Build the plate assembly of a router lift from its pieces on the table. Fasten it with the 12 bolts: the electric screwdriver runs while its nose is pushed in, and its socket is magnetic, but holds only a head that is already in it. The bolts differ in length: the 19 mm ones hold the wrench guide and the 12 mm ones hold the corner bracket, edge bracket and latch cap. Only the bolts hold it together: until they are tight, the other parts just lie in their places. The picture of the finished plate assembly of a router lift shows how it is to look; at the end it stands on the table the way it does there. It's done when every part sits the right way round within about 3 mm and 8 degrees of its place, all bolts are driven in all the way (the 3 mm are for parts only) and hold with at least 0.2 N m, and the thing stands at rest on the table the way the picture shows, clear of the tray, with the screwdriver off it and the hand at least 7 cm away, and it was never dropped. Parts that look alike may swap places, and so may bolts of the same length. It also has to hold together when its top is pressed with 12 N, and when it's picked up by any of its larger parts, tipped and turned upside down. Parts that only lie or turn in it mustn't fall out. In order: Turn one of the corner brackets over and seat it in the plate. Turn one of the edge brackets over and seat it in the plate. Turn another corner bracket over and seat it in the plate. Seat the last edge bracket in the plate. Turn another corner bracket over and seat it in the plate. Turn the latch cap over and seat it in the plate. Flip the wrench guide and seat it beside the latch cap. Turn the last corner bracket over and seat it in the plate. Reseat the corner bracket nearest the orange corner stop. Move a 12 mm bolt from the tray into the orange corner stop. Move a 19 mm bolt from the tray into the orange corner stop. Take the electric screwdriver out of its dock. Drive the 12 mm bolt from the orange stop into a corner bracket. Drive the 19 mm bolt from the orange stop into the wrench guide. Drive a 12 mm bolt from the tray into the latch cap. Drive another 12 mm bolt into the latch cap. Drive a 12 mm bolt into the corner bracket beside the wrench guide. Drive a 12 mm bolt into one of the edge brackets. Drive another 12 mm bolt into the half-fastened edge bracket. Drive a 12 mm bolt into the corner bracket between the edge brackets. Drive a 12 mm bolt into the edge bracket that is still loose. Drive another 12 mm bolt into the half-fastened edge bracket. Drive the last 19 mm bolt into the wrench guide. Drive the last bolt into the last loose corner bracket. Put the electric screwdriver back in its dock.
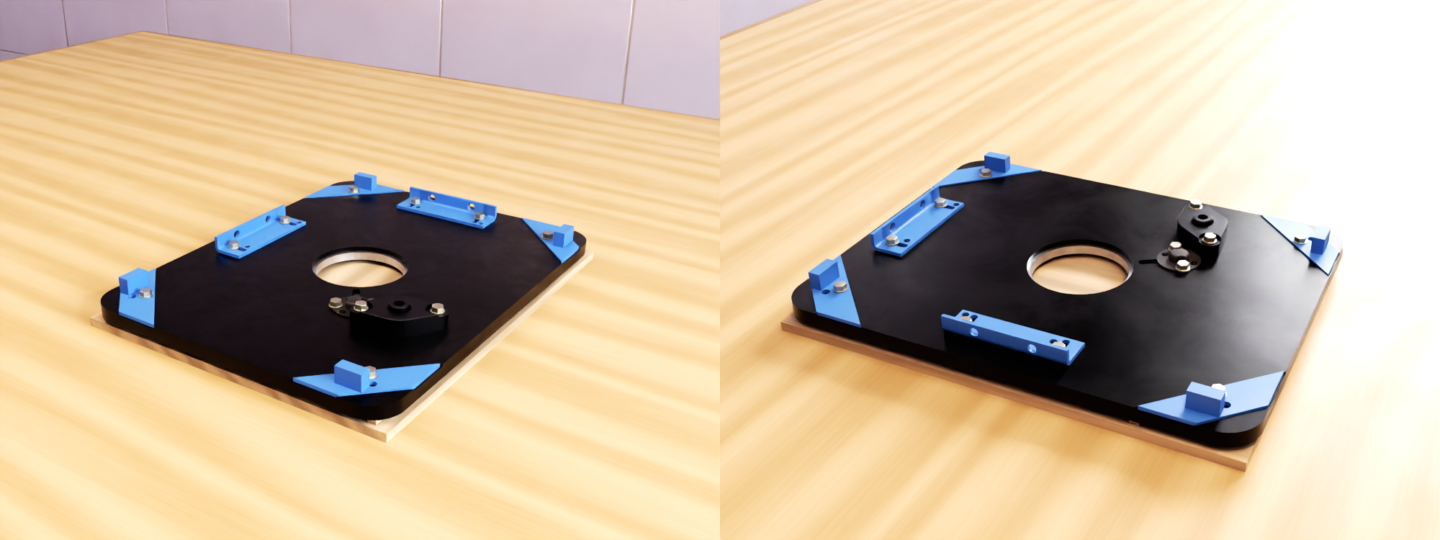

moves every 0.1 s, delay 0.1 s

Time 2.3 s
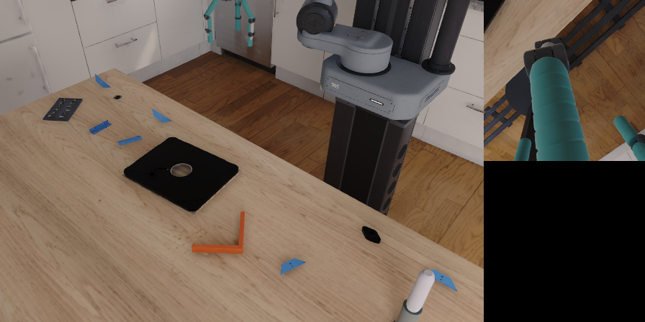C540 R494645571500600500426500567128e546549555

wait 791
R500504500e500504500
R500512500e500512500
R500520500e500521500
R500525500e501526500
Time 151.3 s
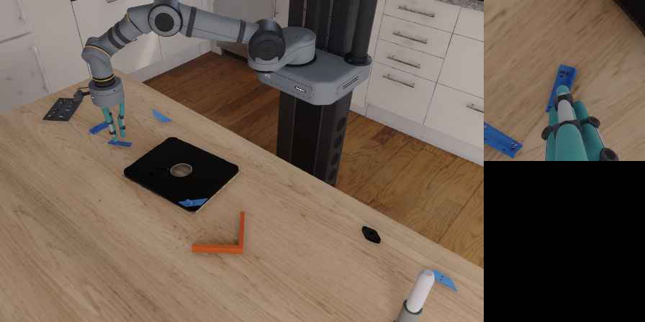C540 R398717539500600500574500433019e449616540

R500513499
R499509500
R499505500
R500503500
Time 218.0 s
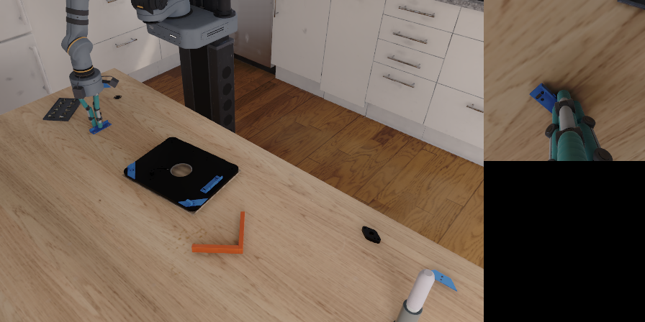C540 R372722565500600500422500563008e387595587

R500494500500500500497
R501486501
R501479501
R500479500
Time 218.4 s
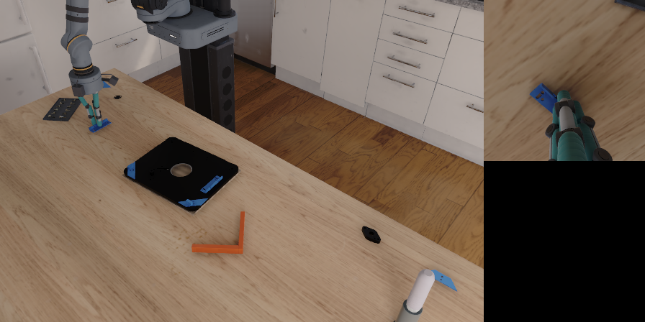C540 R372717565500600500422500563007e388591590

R500484500
R500491500
R500497500
hold
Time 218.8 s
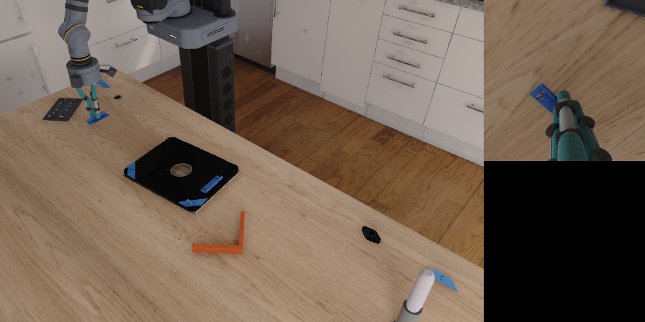C540 R372712565500600500422500563006e390588592

hold
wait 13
R503500498500502500500
R509499496500504500500
R520499492500508500500
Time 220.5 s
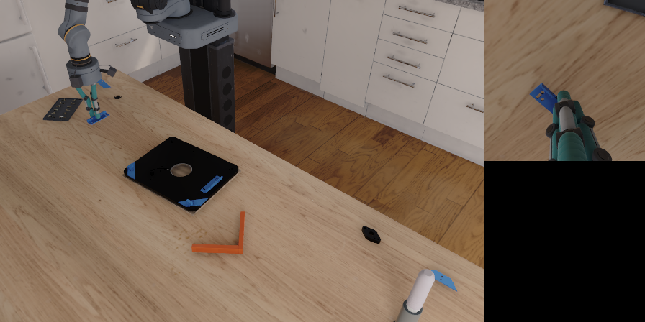C540 R373712565500600500423500564006e390588592

R530499487500513500500
R539499483500517500500
R545498480500520500500
R548498478500521500500
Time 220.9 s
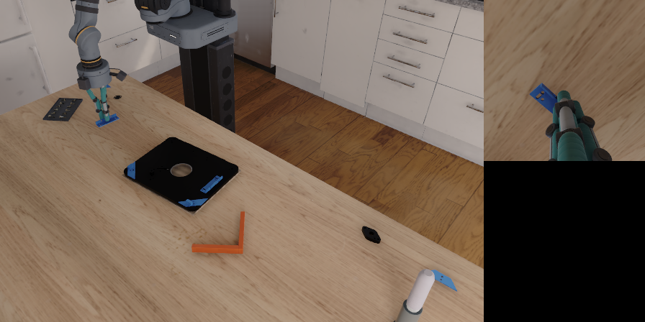C540 R384711560500600500436500577006e399587588

R548499478499521500500
R549500479499521500500
R550501479500522500500
R550501479500522500500
